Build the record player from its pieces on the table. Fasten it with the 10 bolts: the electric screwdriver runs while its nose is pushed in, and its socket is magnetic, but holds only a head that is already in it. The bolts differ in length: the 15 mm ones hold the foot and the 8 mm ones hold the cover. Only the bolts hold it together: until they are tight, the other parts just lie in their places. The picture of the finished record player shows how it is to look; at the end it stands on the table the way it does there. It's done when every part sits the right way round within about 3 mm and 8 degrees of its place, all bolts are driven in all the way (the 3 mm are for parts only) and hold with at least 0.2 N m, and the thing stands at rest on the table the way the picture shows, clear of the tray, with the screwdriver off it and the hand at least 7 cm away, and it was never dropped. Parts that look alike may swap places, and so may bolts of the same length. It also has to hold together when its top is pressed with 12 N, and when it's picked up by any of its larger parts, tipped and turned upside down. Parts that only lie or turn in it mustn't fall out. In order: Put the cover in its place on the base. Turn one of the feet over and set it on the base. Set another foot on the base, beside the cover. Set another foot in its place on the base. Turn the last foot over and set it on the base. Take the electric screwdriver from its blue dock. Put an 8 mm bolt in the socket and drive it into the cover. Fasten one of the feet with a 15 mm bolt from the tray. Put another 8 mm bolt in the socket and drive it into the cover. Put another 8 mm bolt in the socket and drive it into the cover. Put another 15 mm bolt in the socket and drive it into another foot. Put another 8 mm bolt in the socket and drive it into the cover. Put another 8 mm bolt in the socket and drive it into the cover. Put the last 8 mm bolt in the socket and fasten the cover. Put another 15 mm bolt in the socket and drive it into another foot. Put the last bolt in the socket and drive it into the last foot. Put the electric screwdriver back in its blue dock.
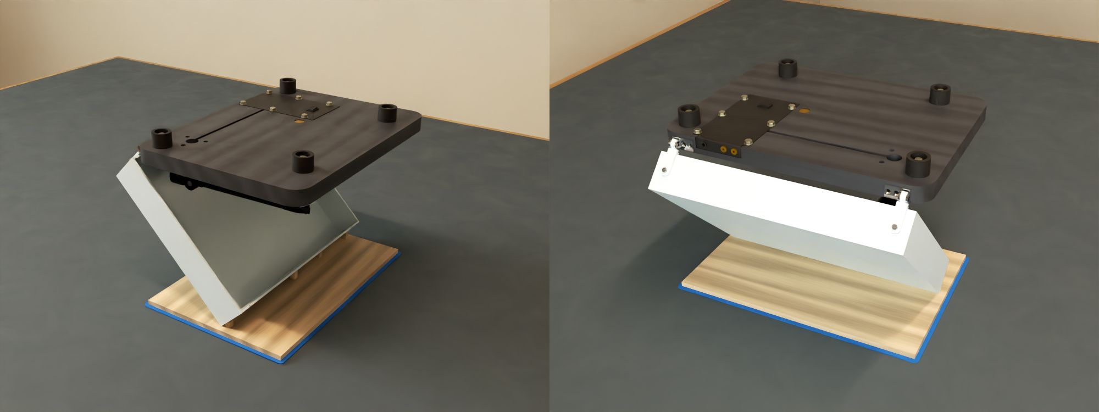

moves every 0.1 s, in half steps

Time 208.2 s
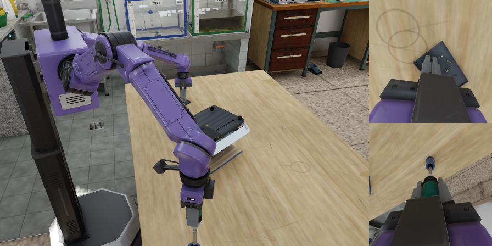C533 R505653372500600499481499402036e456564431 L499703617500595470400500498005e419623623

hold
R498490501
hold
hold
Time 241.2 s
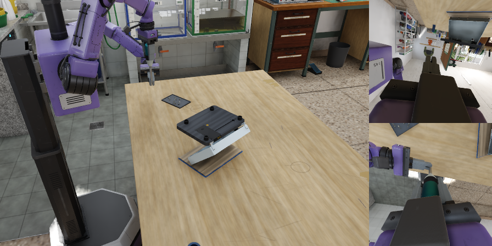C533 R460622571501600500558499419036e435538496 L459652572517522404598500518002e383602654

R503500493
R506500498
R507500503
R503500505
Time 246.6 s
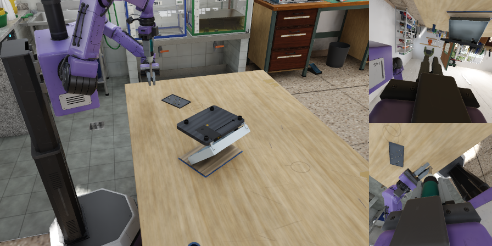C533 R460617571500600499475499403036e434538495 L459652571517522404598500518011e383602654

hold
hold
hold
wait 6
L498500501
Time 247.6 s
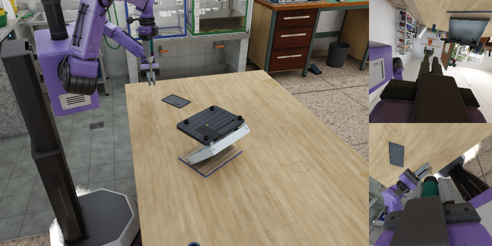C533 R460617571500600499475499403036e434538495 L459652571517522404598500518011e383602654

R503498493e515500490 L497502507
R509498484500496500500 L496506512
R521500464500490500500e540502459 L496512527504500499500
R534502443501482502500 L497520538512500499503
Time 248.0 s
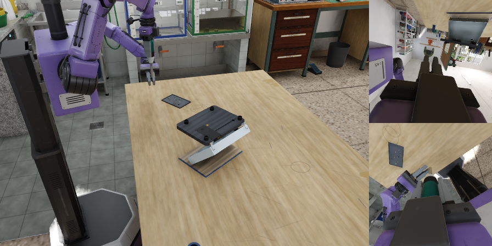C533 R461618568500600499478499403036e436537493 L459653574517523404598499518011e383602654

R547506417501476502500 L500526546528498498500
R558510397500470500500 L507534549545498496500
R564512384500466500500e541506400 L514538549563500493496
R568514379500464500500 L524544549577502489500
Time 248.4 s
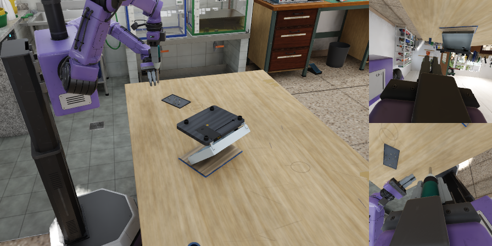C533 R470619553500600499493499400036e443538480 L460659581519543412598493517009e381597654

R570516375498464501500 L534548557585504486500
R571518374498464501500e537526390 L543552567590506482500
R573518376498464501500 L548554578591510481500
R572518378498464501500 L552556588591516481500e571404430
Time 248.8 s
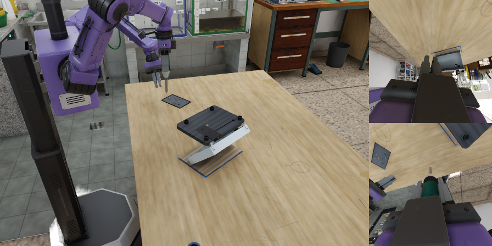C533 R481622535500600500512500401036e448541463 L466667590521576439597479507009e388582649

R573516380498464501500 L555558595591522484500
R575516379500464500500e521550399 L561560601589526485500
R574516377499464498500 L568562606589530488500
R574516377499464498500e513560402 L573562610588532491500
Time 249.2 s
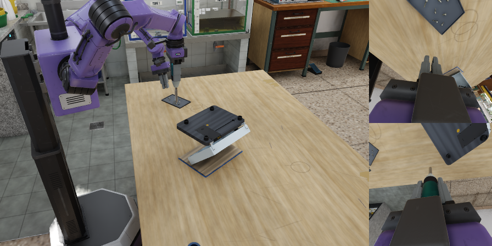C533 R492625516500600500531500405036e452548448 L475677605522594476595474483009e401572636

R574514377499464498500e517574401 L574562612588536494500
R575512379498464501500e525598398 L572562613587538499500
R574512382498464501500e528618399 L572558609580538501500
R570516387498468501500e526626410 L568554599573536504500
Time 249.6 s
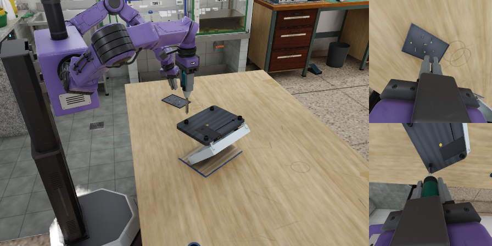C533 R503627498500600500548500413036e455561432 L486686622522597514589486456009e416572619

R562520402499472498500e518614430 L557542577558528504500
R548522421499480498500 L542532554544520504500
R531518450499486498500 L526520531526512502500
R517512472
